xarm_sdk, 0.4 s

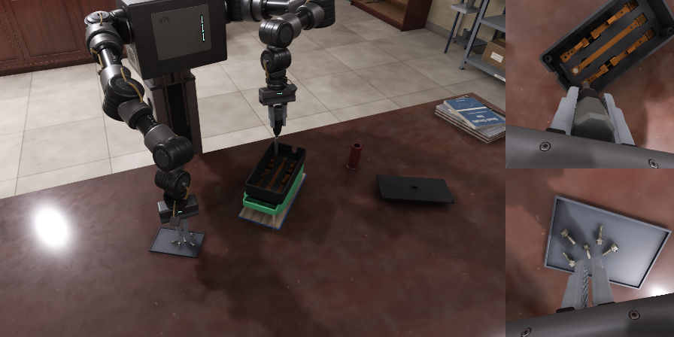R 668 -276 39, 0 1 -100, -20 -98 -1, 7. L 557 137 228, 22 -6 -97, -25 -97 1, 29. Base. Camera 1432 -485 922, -66 39 -64, 51 86 0
right.set_servo_cartesian([667.6, -276.4, 39.2, -179.6, -0.2, -11.8])
right.set_gripper_position(55)
left.set_servo_cartesian([557.3, 137.5, 228.0, 179.6, -13.4, -14.2])
left.set_gripper_position(224)
base.move(0.0, 0.0, 0.0)

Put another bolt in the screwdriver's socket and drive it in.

right.set_servo_cartesian([670.9, -277.3, 28.6, -179.6, -0.1, -12.3])
right.set_gripper_position(67)
left.set_servo_cartesian([557.1, 137.4, 228.8, 179.6, -13.4, -14.2])
left.set_gripper_position(0)
